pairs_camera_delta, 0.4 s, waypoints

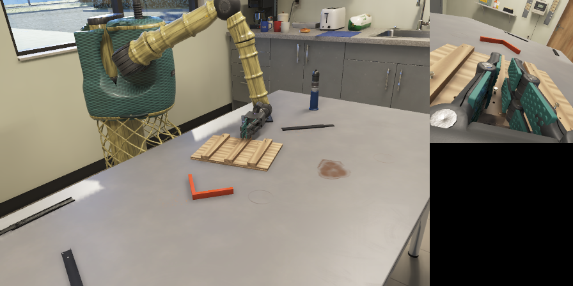R 127 -49 1409, -41 46 -79, -91 -12 40, 13. Base. Camera 1374, -6 -91 -42

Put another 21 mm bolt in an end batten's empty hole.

position x=-1 y=-10 z=-2 rotation rx=+1.4 ry=-0.3 rz=-0.8 | base forward=+0 left=+0 turn_left=+0.0
